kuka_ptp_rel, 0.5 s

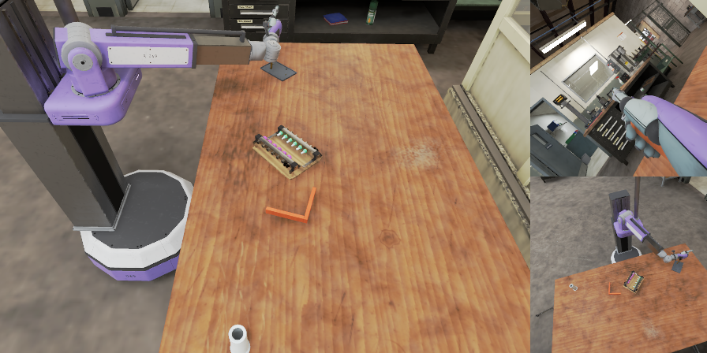R joints -23 77 188 98 -69 -17, 618 481 974, -61 79 1, 79 61 6, 0, tips 65 95 80, 22 31 66, 5 29 67, -11 29 68, -28 37 72. Torso joints 598. Base. Camera 653 -1021 1655, -1 66 -75, 100 2 0

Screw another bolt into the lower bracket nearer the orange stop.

PTP_REL {A1 0.33, A2 0.86, A3 41.5, A4 -4.93, A5 -18.75, A6 2.72}
